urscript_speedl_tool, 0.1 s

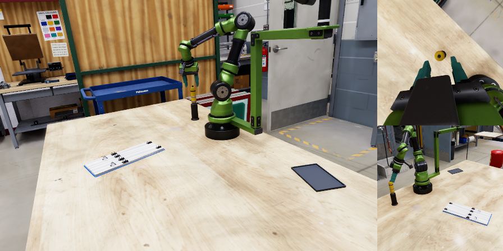R -3 258 1421, 9 91 41, 98 0 -21, 52. Camera 473, -3 33 94, 100 8 0

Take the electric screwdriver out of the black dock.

speedl(in_tool([-0.001, 0.002, 0.061, 0.00, 0.00, 0.00]), a=5)
rq_move(113)
